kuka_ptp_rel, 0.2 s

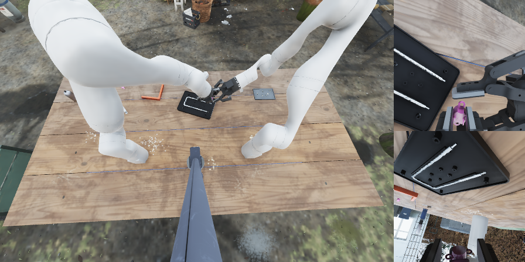R joints -22 46 -17 117 -51 62 -10, 368 -131 145, -25 86 -45, -90 -38 -21, 42. L joints 82 25 28 116 -23 13 -50, 352 -105 165, 35 -35 -87, 15 -89 42, 15. Camera -104 -3 800, 36 -2 -93, -5 -100 0

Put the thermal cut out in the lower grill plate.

R: PTP_REL {A1 -1.07, A2 -0.86, A3 0.74, A4 -1.24, A5 1.59, A6 2.32, A7 -1.16}
L: PTP_REL {A1 2.80, A2 -1.95, A3 2.90, A4 0.66, A5 1.40, A6 1.60, A7 -1.29}
L: GRIP(0.1)
